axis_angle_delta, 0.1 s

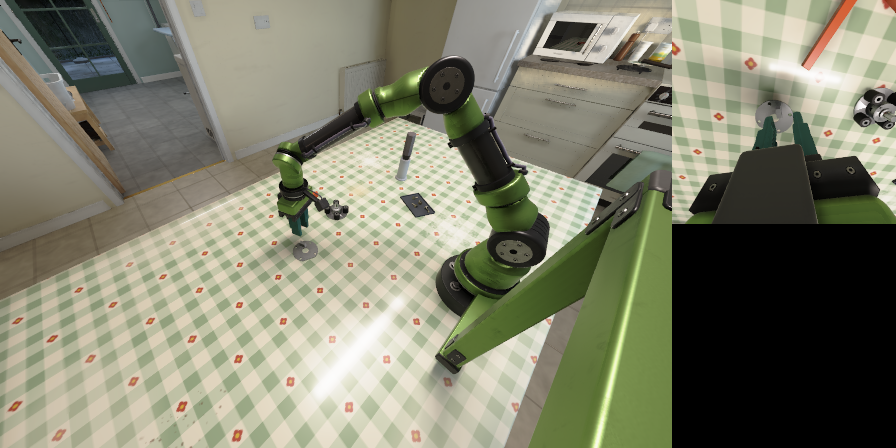R 427 219 73, 1 1 -100, 36 -93 0, 26. Camera 38 445 547, 50 -47 -73, -69 -73 0

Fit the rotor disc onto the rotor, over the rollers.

position: -0.2 0.8 -1.0; rotation: -0.23 0.22 -0.95 1.6
